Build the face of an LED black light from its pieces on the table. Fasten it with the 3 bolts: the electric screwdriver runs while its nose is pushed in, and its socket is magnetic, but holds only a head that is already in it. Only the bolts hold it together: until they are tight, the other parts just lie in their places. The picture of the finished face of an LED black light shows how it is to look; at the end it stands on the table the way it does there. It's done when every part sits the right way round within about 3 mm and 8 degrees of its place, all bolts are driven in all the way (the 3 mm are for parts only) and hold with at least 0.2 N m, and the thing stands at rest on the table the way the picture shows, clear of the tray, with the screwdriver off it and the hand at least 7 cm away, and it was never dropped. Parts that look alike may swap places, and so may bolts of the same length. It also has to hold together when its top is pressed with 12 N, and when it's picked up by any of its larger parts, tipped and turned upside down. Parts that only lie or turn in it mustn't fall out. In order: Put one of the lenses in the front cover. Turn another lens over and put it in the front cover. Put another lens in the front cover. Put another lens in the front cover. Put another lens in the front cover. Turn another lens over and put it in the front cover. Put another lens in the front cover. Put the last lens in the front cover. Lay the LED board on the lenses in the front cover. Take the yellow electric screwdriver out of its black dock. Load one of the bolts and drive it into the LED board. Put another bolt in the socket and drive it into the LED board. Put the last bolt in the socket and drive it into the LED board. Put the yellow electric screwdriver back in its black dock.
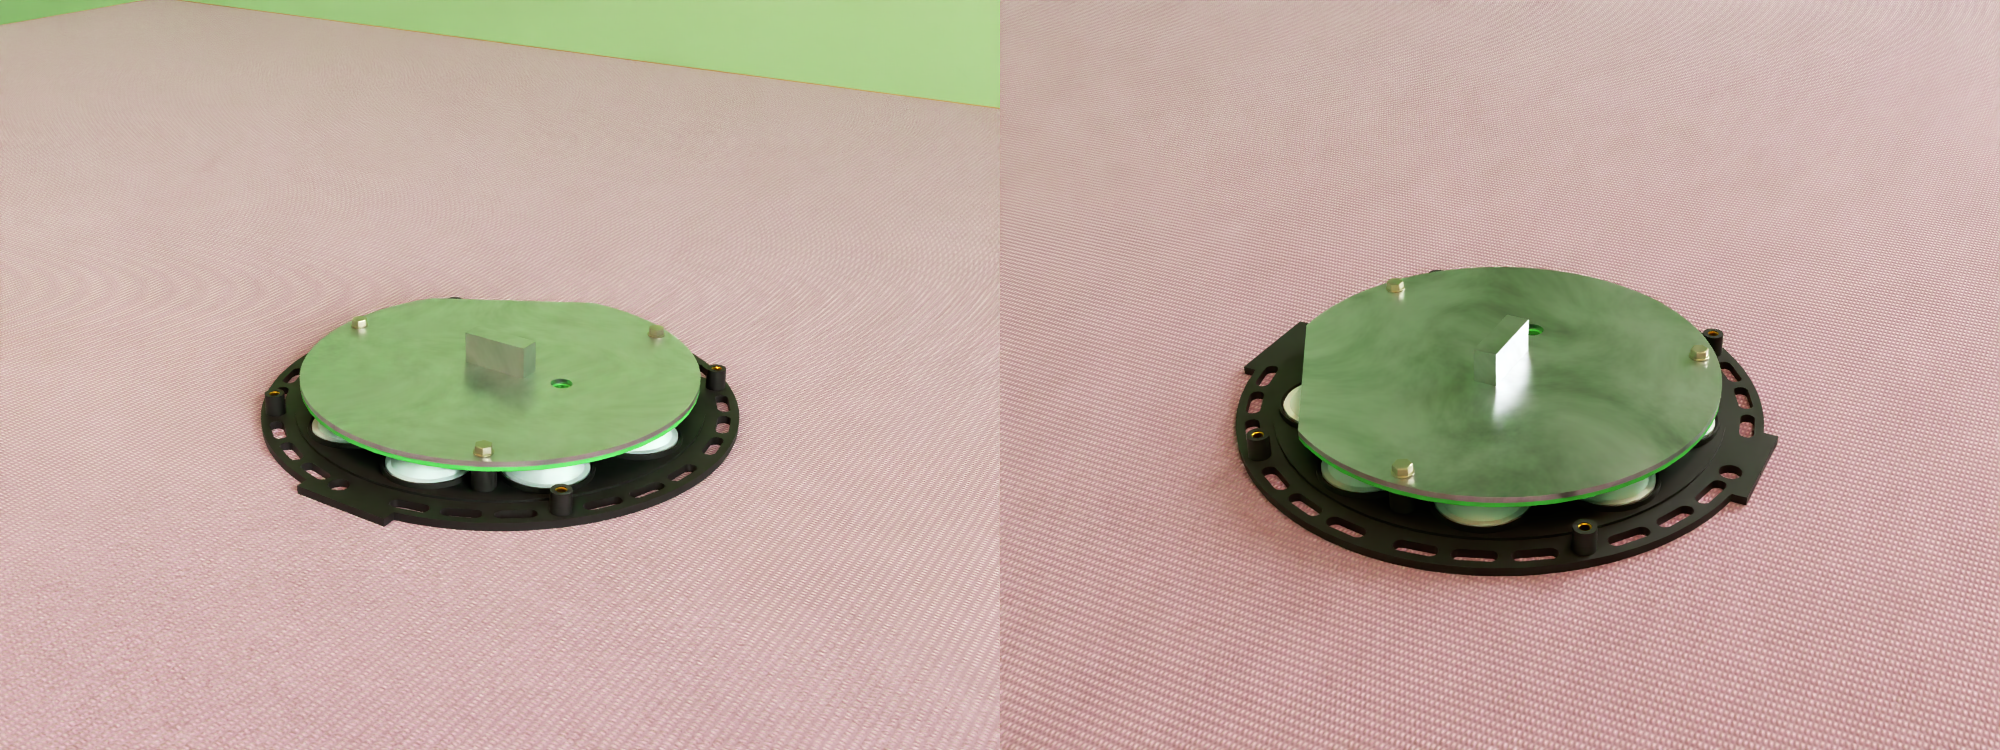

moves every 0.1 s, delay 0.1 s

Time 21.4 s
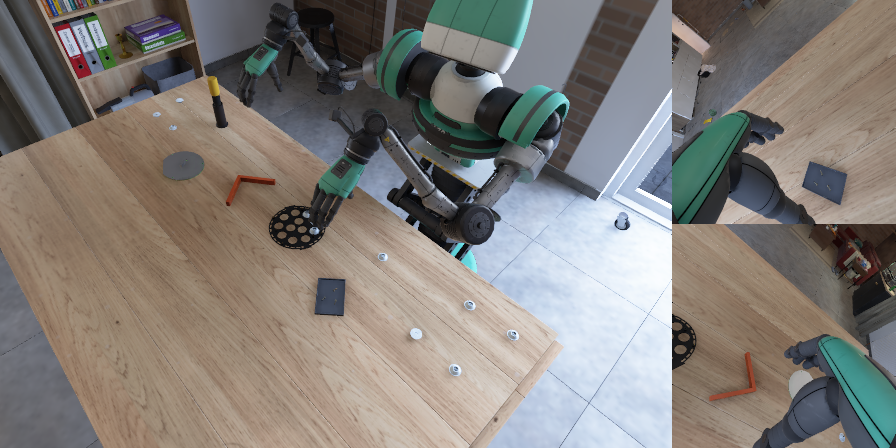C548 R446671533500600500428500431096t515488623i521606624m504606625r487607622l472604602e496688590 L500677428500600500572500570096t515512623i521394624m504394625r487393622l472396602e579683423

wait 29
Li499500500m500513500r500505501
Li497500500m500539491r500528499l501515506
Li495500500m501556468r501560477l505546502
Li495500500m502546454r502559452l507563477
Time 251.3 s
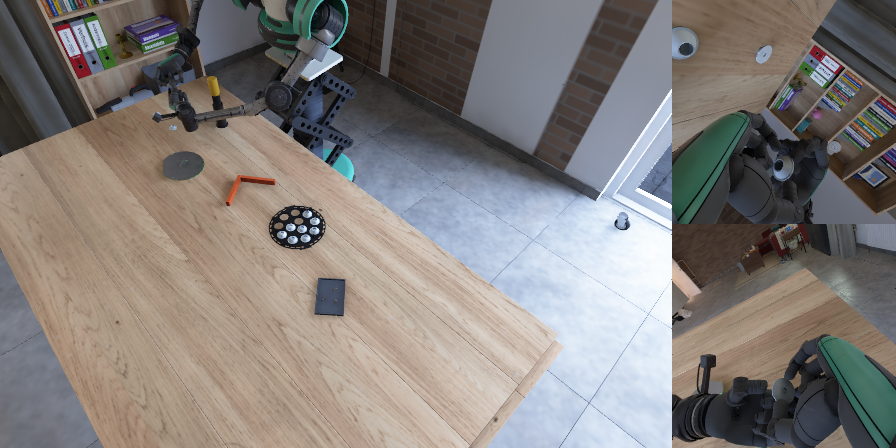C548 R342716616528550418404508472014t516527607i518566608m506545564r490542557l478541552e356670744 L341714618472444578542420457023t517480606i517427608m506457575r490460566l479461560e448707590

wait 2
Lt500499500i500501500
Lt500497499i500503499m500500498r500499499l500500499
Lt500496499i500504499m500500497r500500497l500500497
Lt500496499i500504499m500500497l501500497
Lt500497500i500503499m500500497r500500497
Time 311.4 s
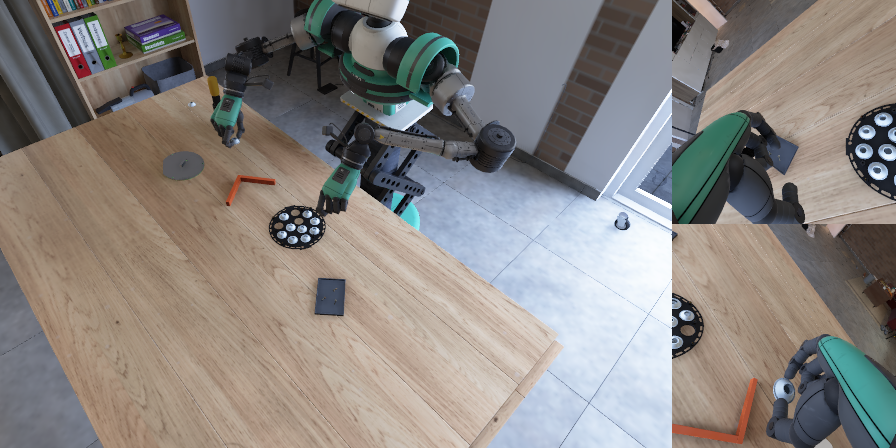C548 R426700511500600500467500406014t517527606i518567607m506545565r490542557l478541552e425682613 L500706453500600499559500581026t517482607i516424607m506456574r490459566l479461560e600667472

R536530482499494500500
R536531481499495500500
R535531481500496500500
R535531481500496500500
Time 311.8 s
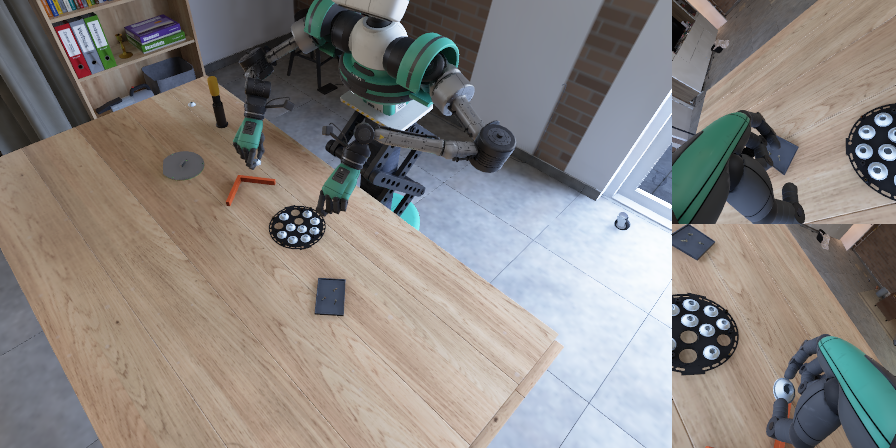C548 R442714503499600500475500403014t517527606i518567607m506545565r490542557l478541552e429689607 L500706453500600499559500581026t517482607i516424607m506456574r490459566l479461560e600667472

R536531481499495500500
R536531481499495500500e513512482
R534531482500495500500
R530529484500495500500
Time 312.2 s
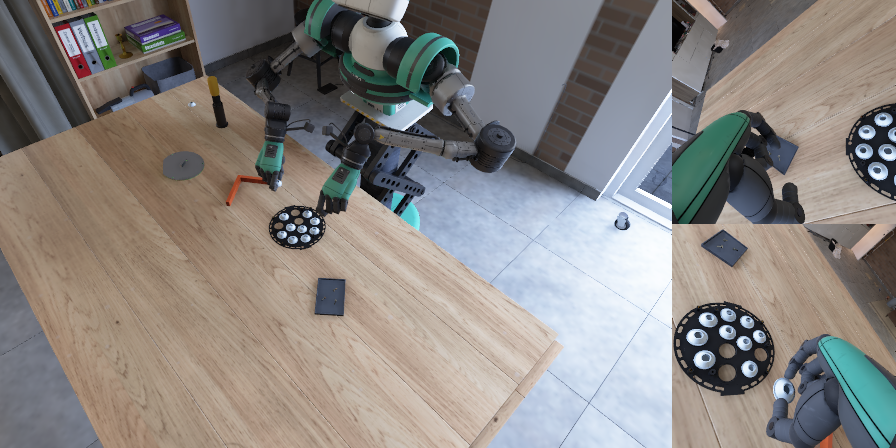C548 R459729494500600500483500402014t517527606i518567607m506545565r490542557l478541552e436696596 L500706453500600499559500581026t517482607i516424607m506456574r490459566l479461560e600667472

R524528487499496500500t500503499
R516527492499498500500
R509524496
R504520498t500504499i500496498
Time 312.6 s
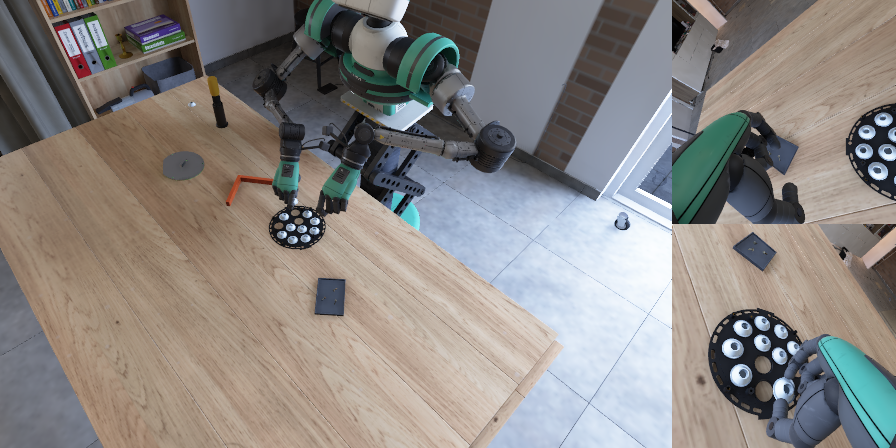C548 R468741489500600500487500401014t517527606i518567607m506545565r490542557l478541552e442701593 L500706453500600499559500581026t517482607i516424607m506456574r490459566l479461560e600667472

R502515499
R500507499
hold
hold
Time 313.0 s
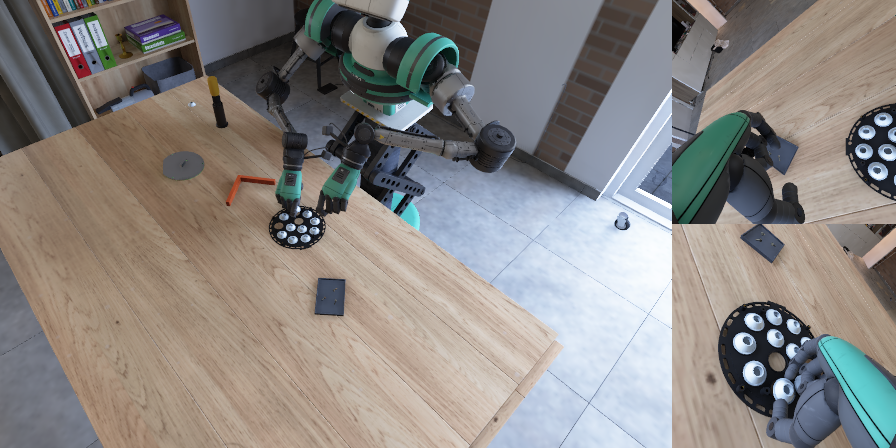C548 R469747488500600500487500401014t517527607i517567607m506545565r490542557l478541552e443702593 L500706453500600499559500581026t517482607i516424607m506456574r490459566l479461560e600667472

hold
R500500501
hold
R500500500500499500500
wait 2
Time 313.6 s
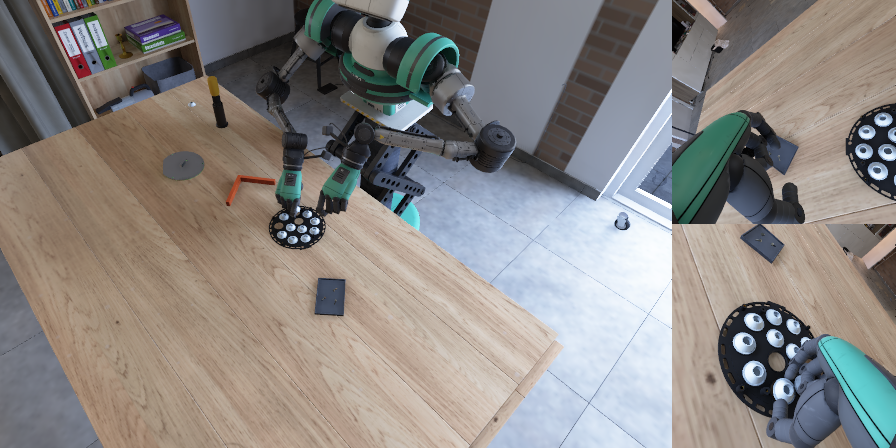C548 R469747489500600500488500401014t517527607i517567607m506545565r490542557l478541552e443702593 L500706453500600499559500581026t517482607i516424607m506456574r490459566l479461560e600667472

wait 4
R500500500
R500502498
R499504497
R499505498
R500504499i501496499
